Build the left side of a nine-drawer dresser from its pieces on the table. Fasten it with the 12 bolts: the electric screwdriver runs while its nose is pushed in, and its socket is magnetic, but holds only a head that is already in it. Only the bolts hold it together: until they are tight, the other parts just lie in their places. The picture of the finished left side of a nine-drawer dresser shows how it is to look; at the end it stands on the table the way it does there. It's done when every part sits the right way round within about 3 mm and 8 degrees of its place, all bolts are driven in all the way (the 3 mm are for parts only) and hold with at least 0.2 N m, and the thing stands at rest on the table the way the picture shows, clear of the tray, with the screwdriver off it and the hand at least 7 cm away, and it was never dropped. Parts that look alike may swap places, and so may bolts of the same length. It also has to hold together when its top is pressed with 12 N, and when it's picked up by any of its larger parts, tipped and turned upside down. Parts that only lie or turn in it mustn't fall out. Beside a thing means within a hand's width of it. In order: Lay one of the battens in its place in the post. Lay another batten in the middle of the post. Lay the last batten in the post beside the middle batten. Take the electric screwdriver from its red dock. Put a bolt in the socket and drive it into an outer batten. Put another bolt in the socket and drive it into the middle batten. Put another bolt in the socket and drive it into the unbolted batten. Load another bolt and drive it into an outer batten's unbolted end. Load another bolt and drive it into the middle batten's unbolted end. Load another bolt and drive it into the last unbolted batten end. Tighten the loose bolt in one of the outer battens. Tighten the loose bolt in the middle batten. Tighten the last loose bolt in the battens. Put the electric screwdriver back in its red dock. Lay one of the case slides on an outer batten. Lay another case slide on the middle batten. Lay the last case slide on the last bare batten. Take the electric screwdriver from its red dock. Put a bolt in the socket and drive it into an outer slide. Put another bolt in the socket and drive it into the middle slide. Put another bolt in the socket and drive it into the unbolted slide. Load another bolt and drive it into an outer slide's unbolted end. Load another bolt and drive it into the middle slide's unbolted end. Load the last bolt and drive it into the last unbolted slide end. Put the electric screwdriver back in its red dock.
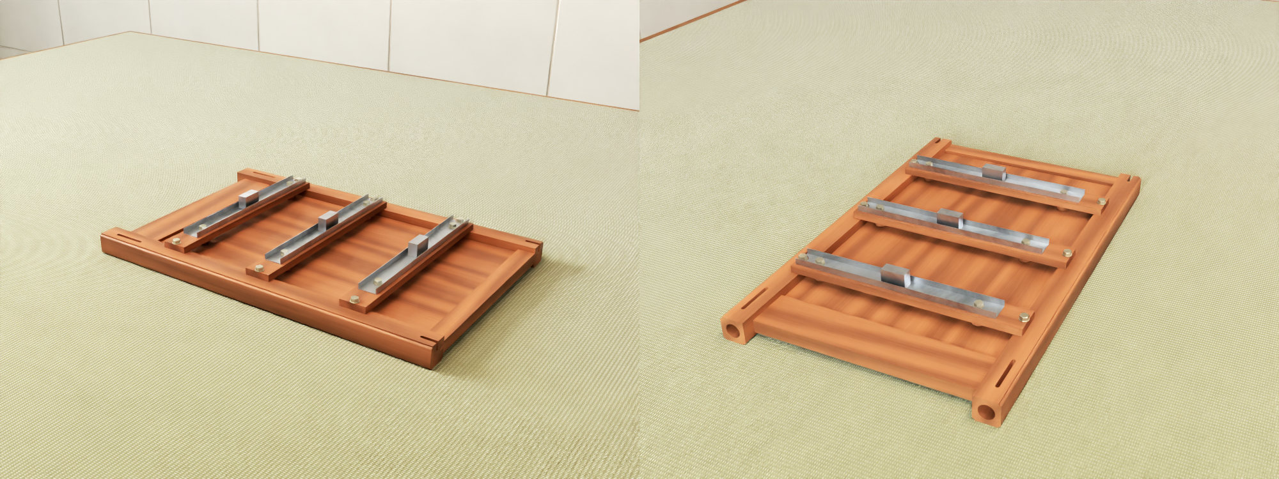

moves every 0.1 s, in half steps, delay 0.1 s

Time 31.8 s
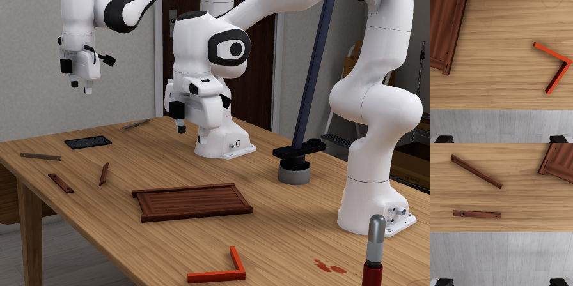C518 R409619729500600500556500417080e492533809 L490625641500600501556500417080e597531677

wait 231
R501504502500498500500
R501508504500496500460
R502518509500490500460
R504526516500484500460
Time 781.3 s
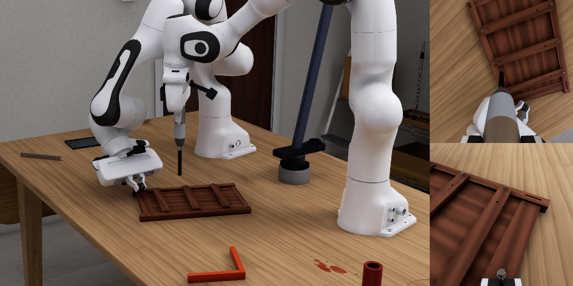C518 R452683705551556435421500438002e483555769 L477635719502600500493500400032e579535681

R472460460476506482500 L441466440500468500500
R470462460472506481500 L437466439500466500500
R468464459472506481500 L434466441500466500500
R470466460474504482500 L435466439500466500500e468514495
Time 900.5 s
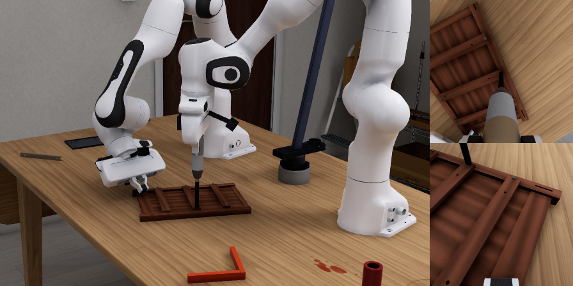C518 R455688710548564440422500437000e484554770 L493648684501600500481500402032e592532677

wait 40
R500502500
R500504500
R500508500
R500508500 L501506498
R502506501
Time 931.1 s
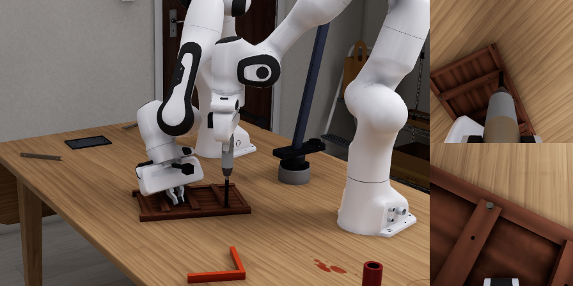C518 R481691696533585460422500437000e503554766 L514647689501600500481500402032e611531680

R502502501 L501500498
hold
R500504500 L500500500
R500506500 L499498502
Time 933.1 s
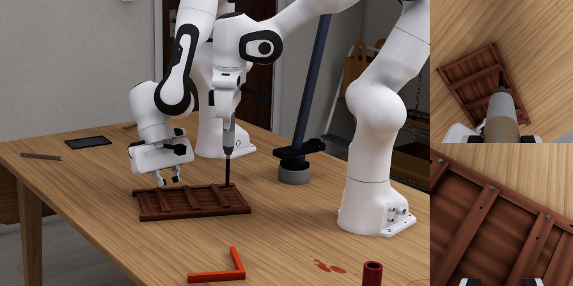C518 R470677705530588463426497433034e500543781 L515628686501600500481500402032e627533680

R422472566505490510500 L518454432
R422476566505490510500 L516462417
R420482566505490510500 L516468405
R422486566505490510500e486490525 L517470401
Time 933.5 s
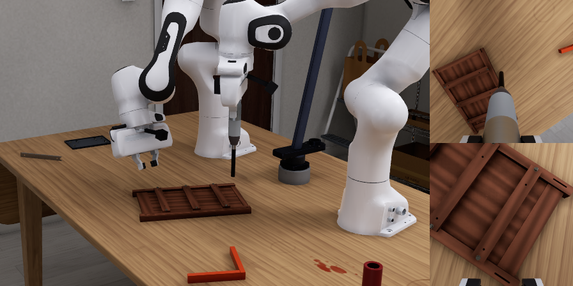C518 R454671719526591468432494427034e495538790 L518619671501600501481501402032e634536680

R419488568505488512500 L520472399
R421492570507488511500 L522476400
R418496573507490511500 L528484400
R416500573507488511500 L536490402
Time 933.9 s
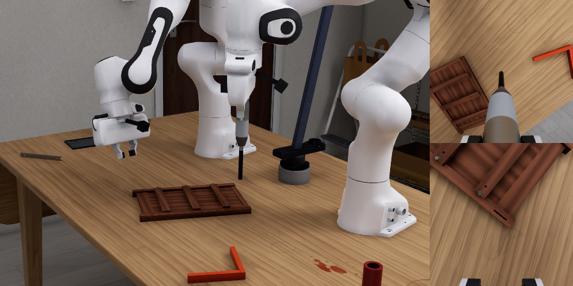C518 R436669734522594474439492421034e491537794 L522614650501600501481501402032e636536681

R416502573507488511500 L541492404
R416502571507488511500 L545494407
R416500571505490510500 L548498408
R416500571505490510500 L554500412
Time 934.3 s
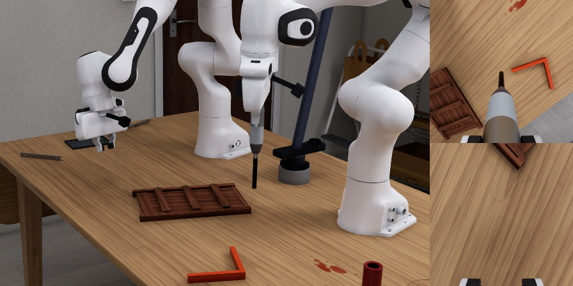C518 R418669749517597480448492415034e486539793 L531612630501600501481501402032e638537681

R418500573507488511500e477512485 L563498414
R420500572508488509500 L570496421
R418502572508488509500 L572498426
R418506572507488511500 L574502428
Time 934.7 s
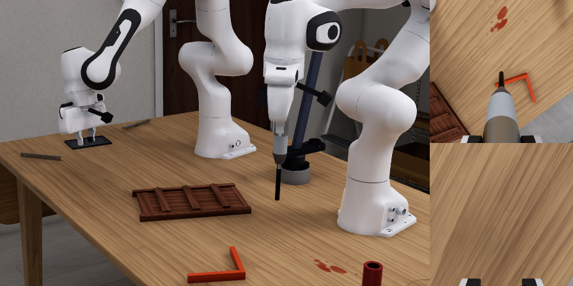C518 R401669765512598486456493410034e480542790 L545612613500600501481501402032e640538683

R421508570508490509500 L578502429
R421508570508490509500 L581502430
R421508570508488509500e460530482 L581502430
R423506569506488508500 L578506427
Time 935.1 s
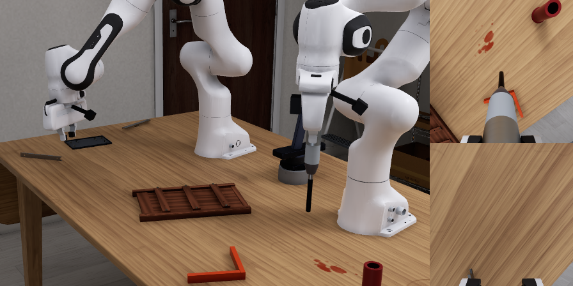C518 R383671780507599492465495406034e471548787 L561613598500600501481501402032e642539685

R426504568506490508500 L571508423
R431504563506492508500 L564510417
R441504549507492506500 L560510418
R453504538505492506500 L555512422
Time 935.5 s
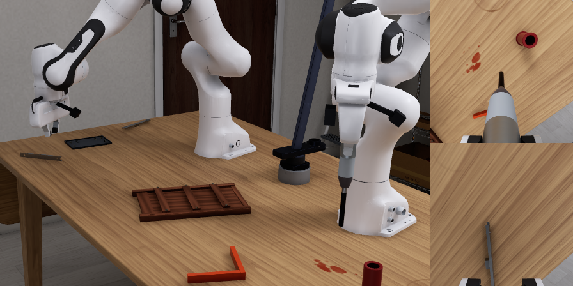C518 R368672794503600497473498404034e462554786 L576615581500600501481501402032e637537680

R469502526503496505500 L544514430
R483502516503498503500 L534518443
R493500504 L525520457
L517518472
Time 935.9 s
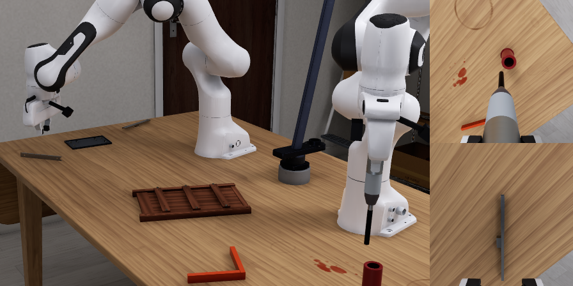C518 R362672799501600500476500403034e459556786 L585618568501600501481501402032e631534673

R500500500 L506516485
L502510494
hold
L500500500
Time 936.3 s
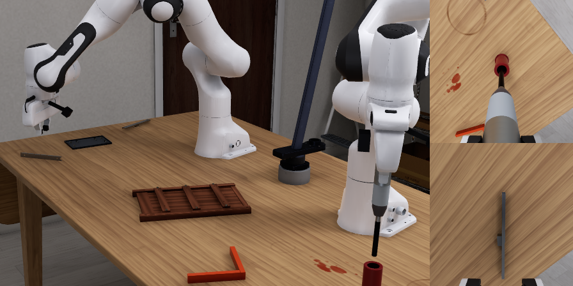C518 R362672799501600500476500403034e459556786 L586621565501600500481500402032e629534671

hold
hold
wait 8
L500500500
L500506500
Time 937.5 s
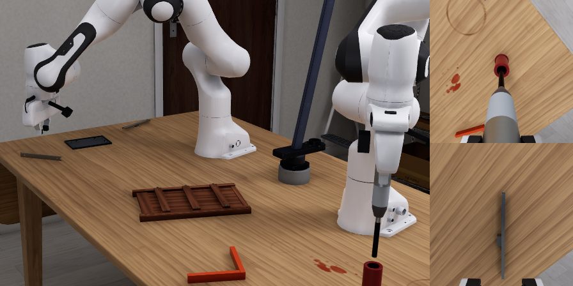C518 R362672799501600500476500403034e459556786 L586621565501600500481500402032e629534671

L500518500
L501532498e496500486
L501546498
L500558500
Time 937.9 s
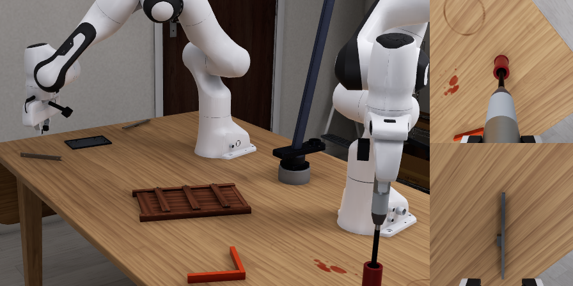C518 R362672799501600500476500403034e459556786 L587628564501600500481500402032e628533668

L500562500
L502564501
L500560500
L499554502
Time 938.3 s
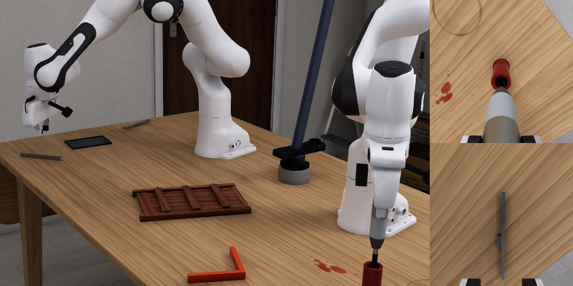C518 R362672799501600500476500403034e459556786 L587642564501600500481500402032e620532662

L499544502
L499532502
L499520502
L501512498
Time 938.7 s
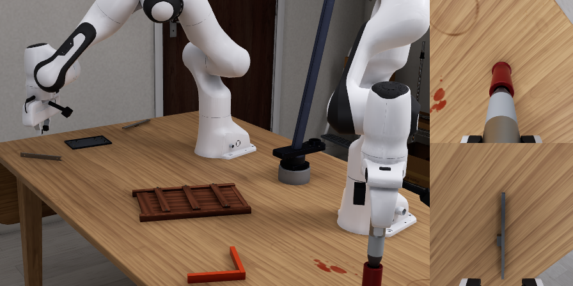C518 R362672799501600500476500403034e459556786 L587650565501600500481500402032e614532659

L499506498
L500504500
hold
hold
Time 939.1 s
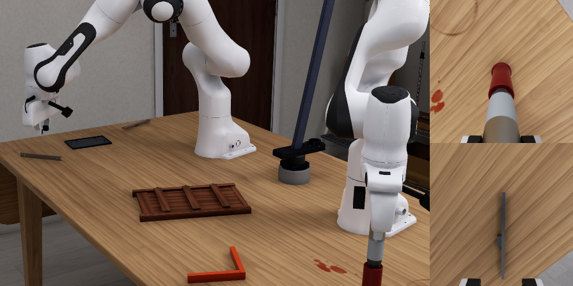C518 R362672799501600500476500403034e459556786 L586651565501600500481500402032e612532658

L501500498
hold
hold
hold
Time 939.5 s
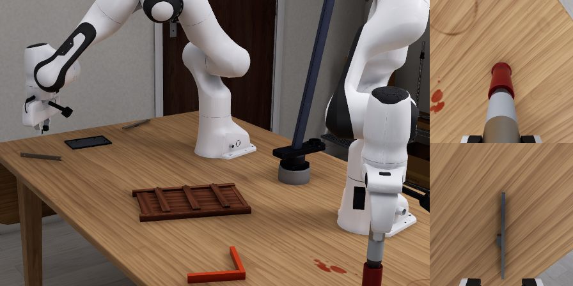C518 R362672799501600500476500403034e459556786 L586651565500600500481500402032e612532658

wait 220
R498502501499500498500
R496504501497500495496
R491510503497500491500
R487516502496500484500
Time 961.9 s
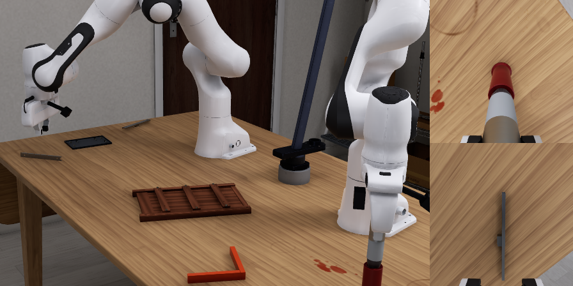C518 R361673799504600499476500403034e457558787 L586651565500600500481500402032e612532658

R479522506494500477506
R471526506492500471500
R469528507491502468500
R468528509491502468500
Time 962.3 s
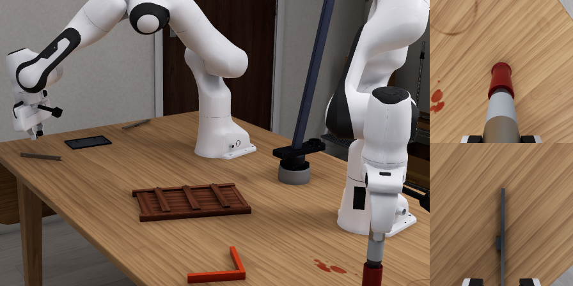C518 R355679800524597494476500403030e446568789 L586651565500600500481500402032e612532658

R466528509491500466500
R467530507489500466500
R471532506491500468500
R474534509492500471500 L502498501
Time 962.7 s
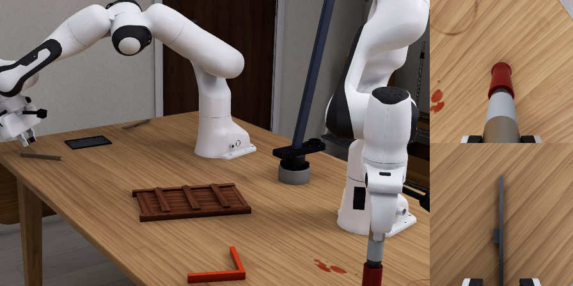C518 R348685802546588489476501403030e432587798 L586651565500600500481500402032e612532657

R480534504492500477500
R486534506493502481500
R491528502495502488500
R497526503
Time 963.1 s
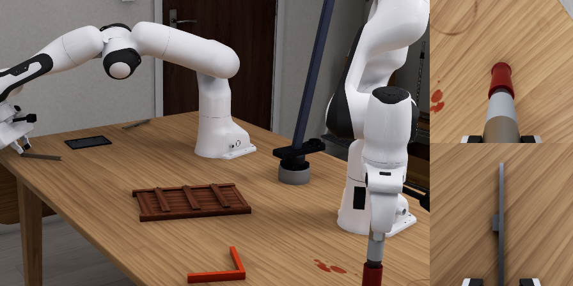C518 R345691803558580486476501403030e426608809 L587651565500600500481500402032e612532658

R498514499496500499500
R499508502
hold
hold
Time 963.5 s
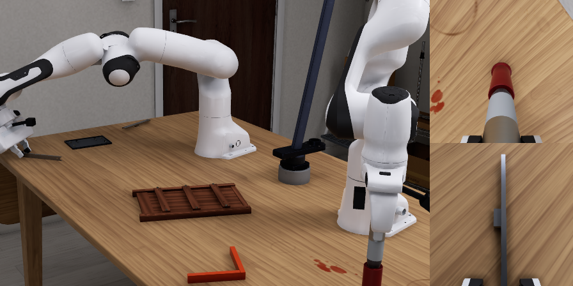C518 R345693803559580485476499403030e425611810 L587651565500600500481500402032e612532658

R500500500500500500470
hold
hold
hold
hold
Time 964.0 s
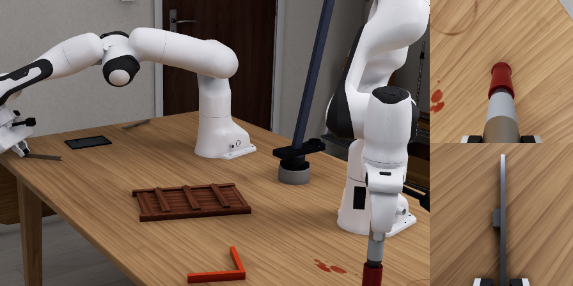C518 R345693803559580485476499403004e425611810 L587651565500600500481500402032e612532658

hold
hold
hold
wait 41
L500502500501500498520
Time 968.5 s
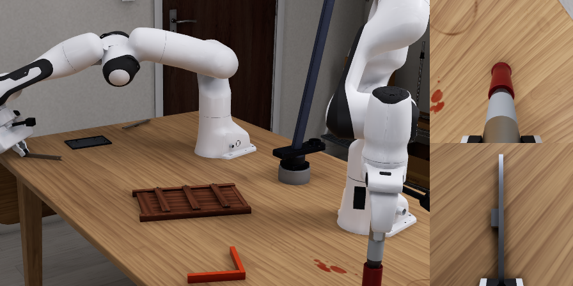C518 R345693803559580485476499403004e425611810 L587651565500600500481500402032e612532658

R501498498
R501496498 L500500500
R501484496 L501496498
R503470497500502500500 L500494500
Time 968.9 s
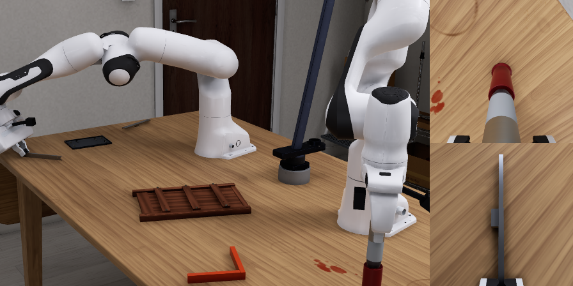C518 R345692802559579485476499403004e425609810 L587651565501600500481500402052e612532658

R509458490502506499500 L500484500
R520454483503512497500 L499470502
R534452469503518497500e523422457 L498452501500502500500
R547450460504524495500 L496440505500504500470
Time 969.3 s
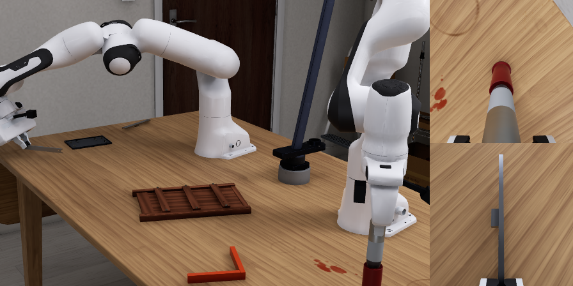C518 R349683799559579481467501406004e428596804 L587645565501600500481500402052e618532661

R562456447506528493500 L485436514500508500500
R567462445507532492500 L471436527502514501500
R571470438505534489500 L454446541504520501500
R572478442506536487500 L442456554503528503500
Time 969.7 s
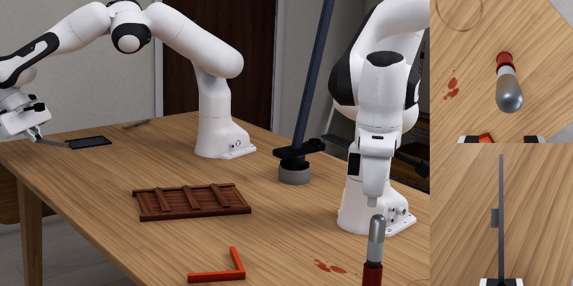C518 R363675787557576470446508416004e437577795 L581632570500600500471500404023e629534669

R574482443506534487500 L433466563505534504500
R571482444506534487500 L429468571506536502500
R570486441505534485500e546452480 L426474574506536502500
R570492441505532485500 L426476574505536504500
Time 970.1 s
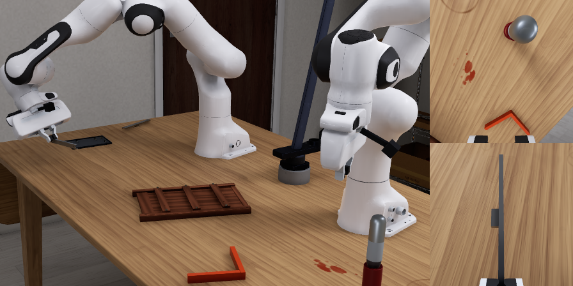C518 R379672774555572458427518434004e448565791 L566624584499600503448502415022e636536674

R570494440503532482500 L426482574505538504500
R568492441503532482500 L423484575505538506500
R568492441503532482500 L421488575505538506500e514506481
R570490441503530482500 L422492573505536506500
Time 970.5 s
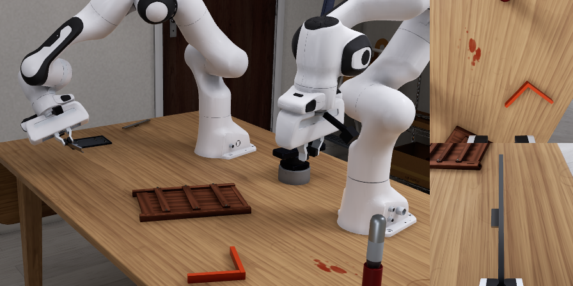C518 R394670761552566447416530455004e457556789 L550621600497600506427502432022e640538672

R567486443504530480500 L424496573505536506500
R567482443502530480500 L424498573505538506500
R570480441502530478500 L422500573505538506500
R572482440502530478500 L420502572504536507500
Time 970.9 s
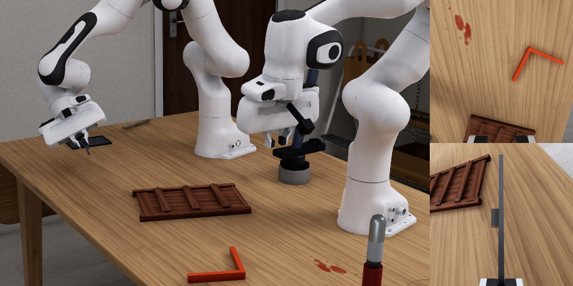C518 R409667749548560436414544476004e466549791 L534620615496600509411501454022e637537667

R573480438501528477500 L419502574504536507500
R570478441501528477500 L423500577502538507500
R570480441501528475500 L421500575502538507500
R570484441500528473500 L422500573504536507500
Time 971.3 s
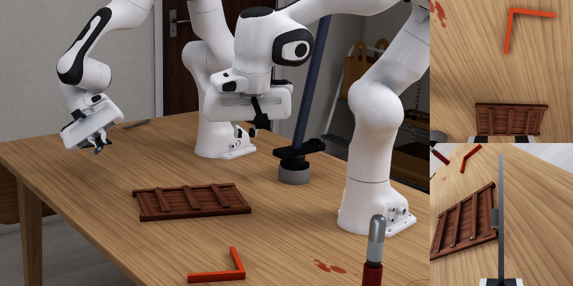C518 R424663736543553427420560495004e475543794 L518620630494599512402497480022e629535663

R570484441500526473500 L421504575503536509500
R568482439499526475500 L423506575502536509500
R569480437499524475500 L424510571502536509500
R570482440498524472500 L428514566502536509500
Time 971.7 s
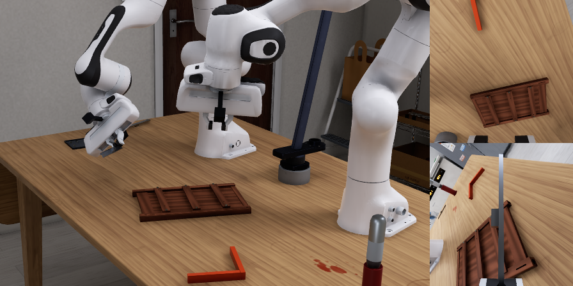C518 R439659723538545419434574510004e481539796 L501621646493599515401492507022e617532661

R570482441497524470500 L426518566502536509500
R569484443497524470500 L425522569502536509500
R569482443496522472500 L426526574502536509500
R570480441496522472500 L428526574501536511500
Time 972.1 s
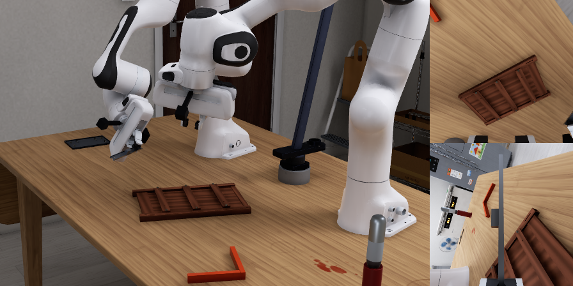C518 R454655711532535412455587519004e487537796 L486625660491598517407486533022e601531665

R570482441497520470500 L428528572501534511500
R572482442497520470500 L429532569501532511500
R563484450495516474500 L438538561502528509500
R552486459496514478500 L452542550500522506500
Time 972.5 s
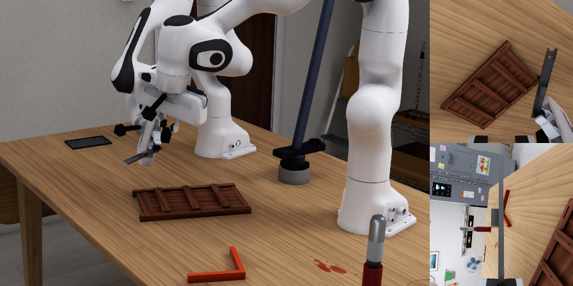C518 R468652699526527407479595522004e492537795 L472631675490597520418480554022e586533673

R533490472496510484500 L466540538500514506500
R522494484497506491500 L477538527501508504500
R509496492 L488530513
L496522505
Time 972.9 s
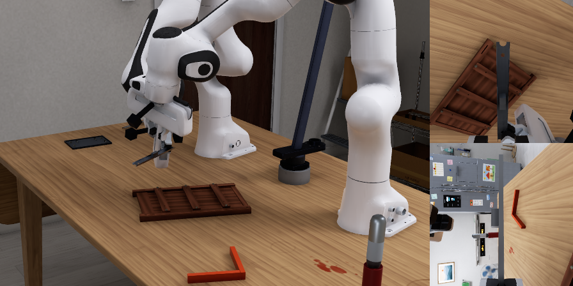C518 R474650694523523406488597521004e494537794 L466639681489597521423478560022e578536678

R500500500500500500500 L498510499
hold
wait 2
L500500500500502500500
hold
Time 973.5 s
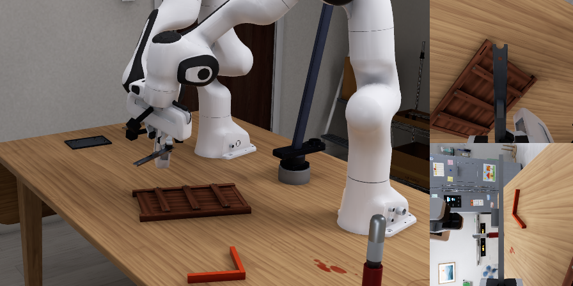C518 R474650694523523406488597521004e494537794 L466640681488597521423478560022e577536678

L500500500500500500500
hold
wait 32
L499502502
L499506502
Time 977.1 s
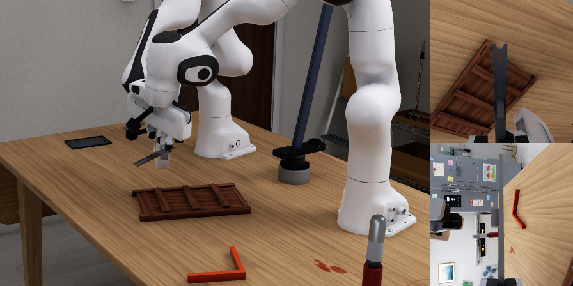C518 R474650694523523406488597521004e494537794 L466640681488597521423478560022e577536678

L499514502498500499500
L498524501
L496530505498500501500
L498534506
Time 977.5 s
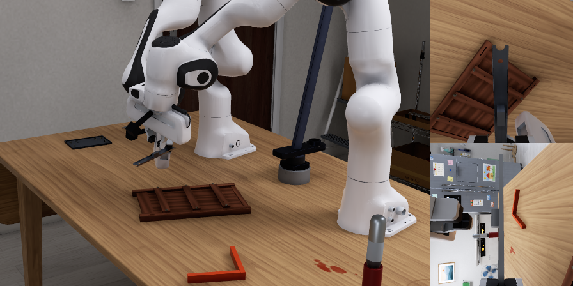C518 R474650694523523406488597521004e494537794 L466645681488597520423478560022e574537680

L498532506
L499526504498500499500e485508516
L497516503
hold
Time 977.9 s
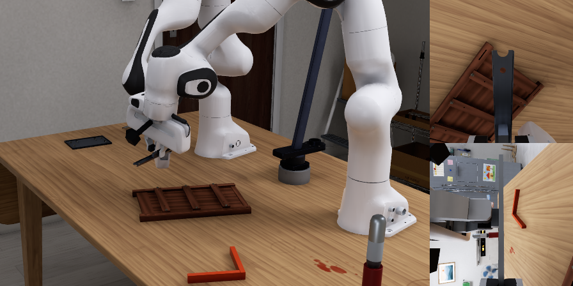C518 R474650694523523406488597521004e494537794 L465650682488597519423479561022e571539682

L498504499
hold
L500500500
L500498500500500500478
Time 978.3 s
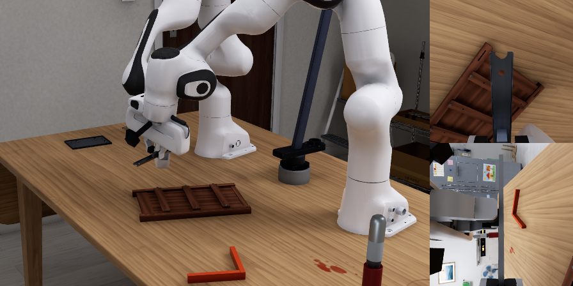C518 R474650694523523406488597521004e494537794 L465651682488597519423479561022e571539683

hold
hold
hold
hold
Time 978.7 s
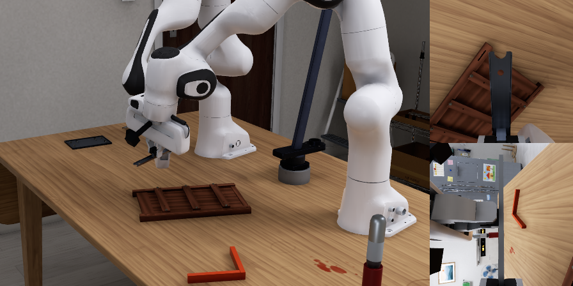C518 R474650694523523406488597521004e494537794 L465650682488597519423479560007e571539683

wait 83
R500500500500500500514
hold
hold
hold
L500500500
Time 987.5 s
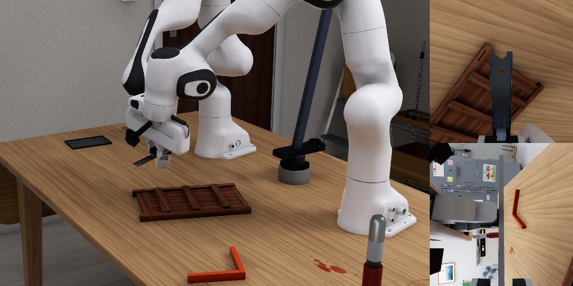C518 R474650694523523406488597521018e494537794 L465651682488597519423479561007e571539683

hold
R499500502
R499498504
R497496511
R493494523
R487494538501498502500 L500498500500498500500
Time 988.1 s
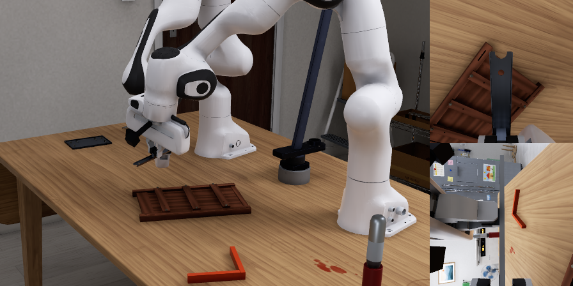C518 R473650696523523405488597521018e494536796 L465651682488597519423479561007e571539683

R477494548500498508500 L499492502501494498500
R462496558502496515516 L501486504501484496500
R448496564504492522500 L500480506502474494500
R432500565503490530500 L500472508502464492500
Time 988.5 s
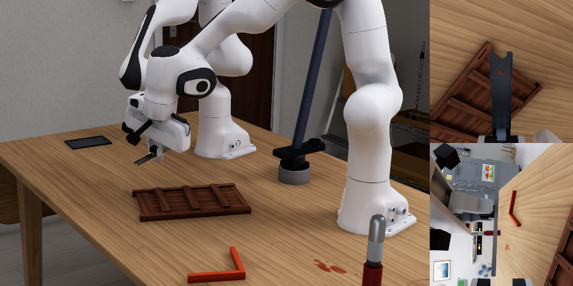C518 R467649707523526406479595521020e493534804 L465649683489598519418480553007e572539682

R421506562503488539500 L500462508503456490500
R416510558506484543500 L501456511505450491500
R413512555505482545500 L503452511505446489500
R412512557505482545500 L502454513503446489500
